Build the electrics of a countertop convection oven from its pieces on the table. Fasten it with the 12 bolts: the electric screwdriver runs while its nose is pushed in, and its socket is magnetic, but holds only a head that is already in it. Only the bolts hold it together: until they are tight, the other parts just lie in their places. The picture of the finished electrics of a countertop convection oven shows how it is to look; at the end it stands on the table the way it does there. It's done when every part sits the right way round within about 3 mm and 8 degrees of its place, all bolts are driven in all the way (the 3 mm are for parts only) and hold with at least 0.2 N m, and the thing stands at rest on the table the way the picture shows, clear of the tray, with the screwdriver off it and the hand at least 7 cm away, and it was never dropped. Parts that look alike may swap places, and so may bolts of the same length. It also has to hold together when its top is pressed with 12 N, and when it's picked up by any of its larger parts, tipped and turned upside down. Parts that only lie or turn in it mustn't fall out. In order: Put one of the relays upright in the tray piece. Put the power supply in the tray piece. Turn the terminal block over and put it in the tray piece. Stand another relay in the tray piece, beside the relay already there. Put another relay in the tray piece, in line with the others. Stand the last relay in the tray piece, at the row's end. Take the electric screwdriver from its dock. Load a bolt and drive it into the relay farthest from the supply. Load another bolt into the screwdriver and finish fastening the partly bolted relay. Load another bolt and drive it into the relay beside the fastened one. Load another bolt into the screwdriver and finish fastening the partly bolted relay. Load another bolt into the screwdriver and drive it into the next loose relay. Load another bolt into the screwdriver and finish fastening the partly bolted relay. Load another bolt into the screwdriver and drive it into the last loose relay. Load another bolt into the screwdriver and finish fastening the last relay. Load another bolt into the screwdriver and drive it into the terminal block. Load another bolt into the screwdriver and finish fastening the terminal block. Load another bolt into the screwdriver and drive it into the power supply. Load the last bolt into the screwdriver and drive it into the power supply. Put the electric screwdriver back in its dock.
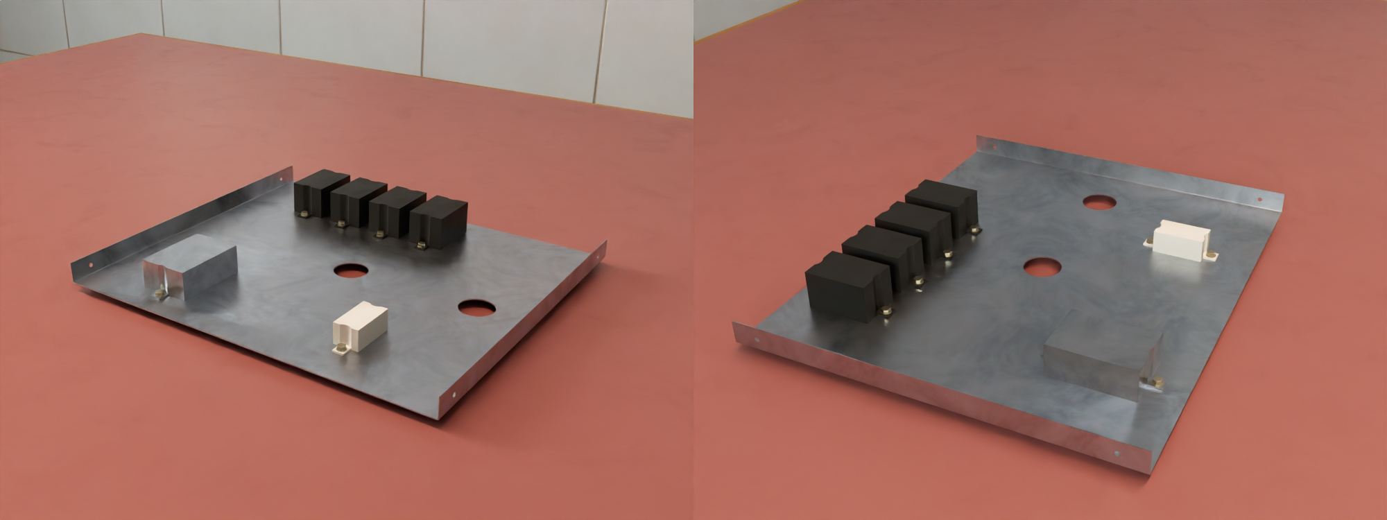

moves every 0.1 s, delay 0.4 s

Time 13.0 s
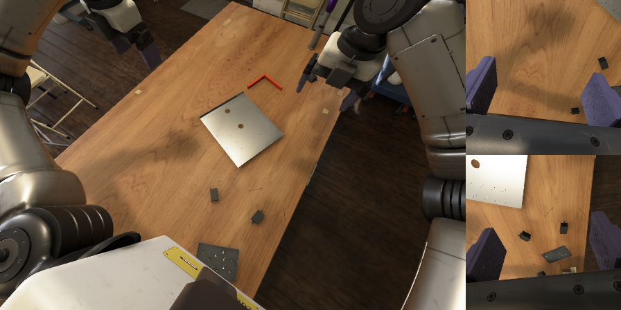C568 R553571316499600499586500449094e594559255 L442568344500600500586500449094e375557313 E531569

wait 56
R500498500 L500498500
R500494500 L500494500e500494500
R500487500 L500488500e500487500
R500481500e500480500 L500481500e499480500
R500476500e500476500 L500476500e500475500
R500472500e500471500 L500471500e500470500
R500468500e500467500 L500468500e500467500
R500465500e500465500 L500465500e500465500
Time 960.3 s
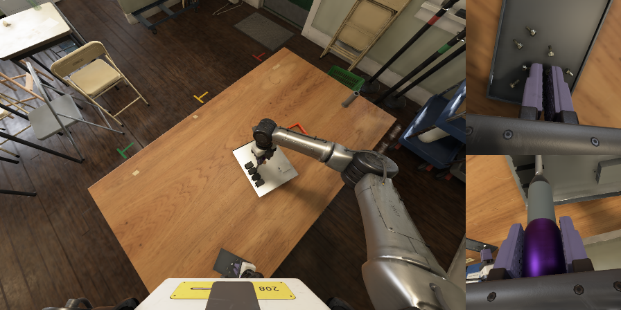C569 R536672310511596476588502547036e598611278 L506718192466594510527500596007e446652167 E500569

L500501500500500501493
hold
L500501500500500500500
hold
hold
hold
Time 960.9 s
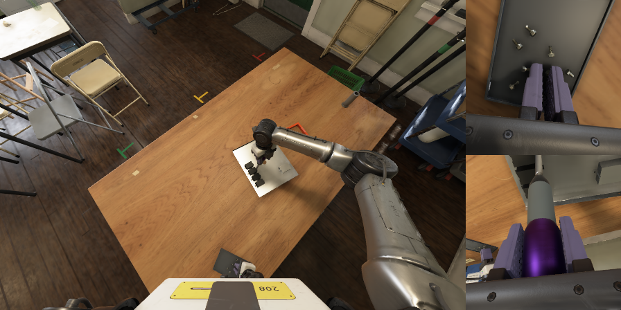C569 R536672310511596476588502547036e598611278 L506719192465593510527500596007e447653167 E500569

hold
hold
hold
hold
hold
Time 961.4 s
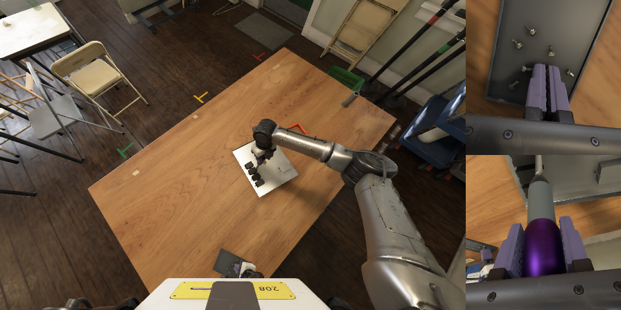C569 R536672310511596476588502547036e598611278 L506719192466593510527500596002e447653167 E500569

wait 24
R500500500
hold
R500500500
R500500500
R500500501
R499500501
hold
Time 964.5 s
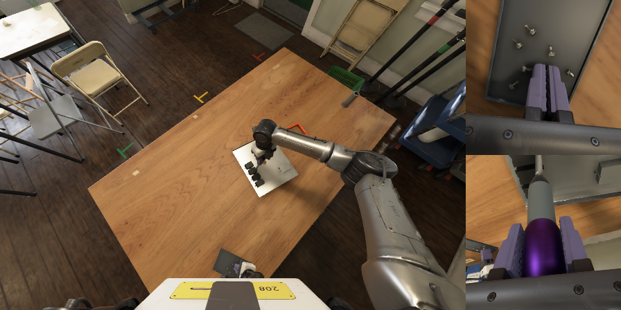C569 R536672310511596476588502547036e598611278 L506719192466593510527500596002e447653167 E500569

R499500500
R500501500
R500501499
R500502499
hold
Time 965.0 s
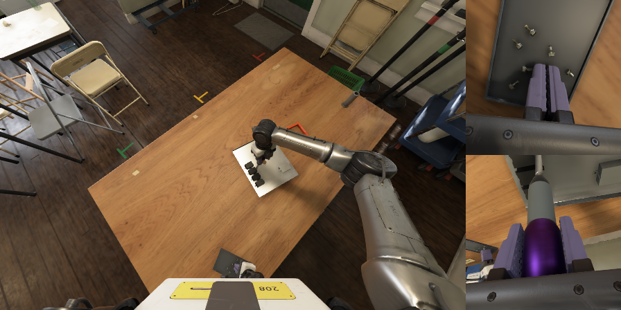C569 R536673311511596476588501547036e598611278 L506719192466593510527500596002e447653167 E500569

R500503500
hold
hold
hold
hold
hold
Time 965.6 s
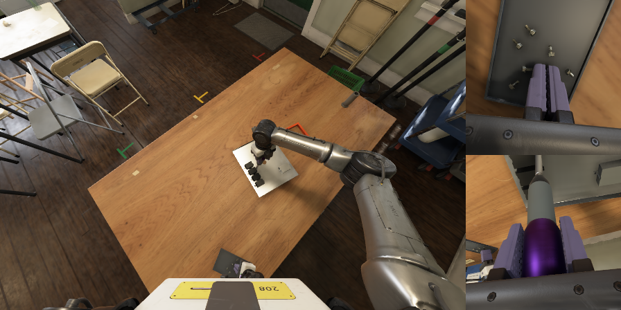C569 R536673311512596475588502547036e597611278 L506719192466593510527500596002e447653167 E500569

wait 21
R500500499
R500499499
R500499499
R500498499
R500498500500500500500
R501499501
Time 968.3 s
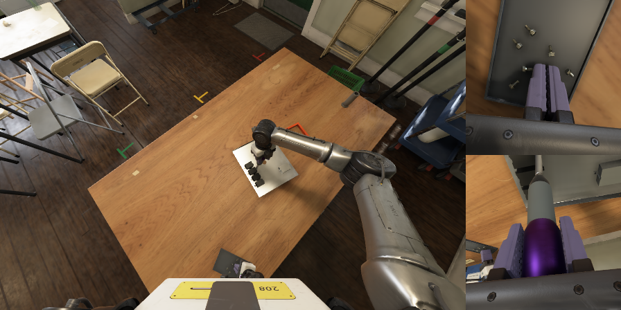C569 R536673310512596476588501547036e598611278 L506719192466593510527500596002e447653167 E500569

hold
hold
R500500500
hold
hold
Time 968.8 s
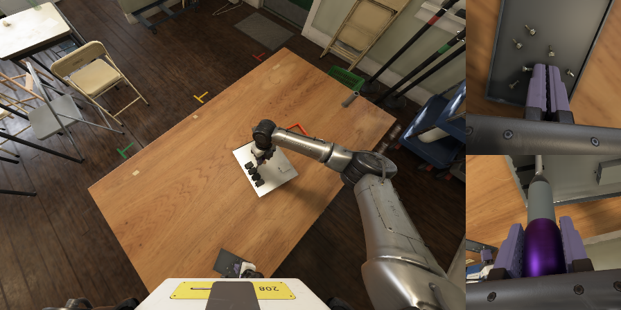C569 R536672310512596476588501547036e598611278 L506719192466593510527500596002e447653167 E500569

R500500501
hold
R500500500
hold
R500500500
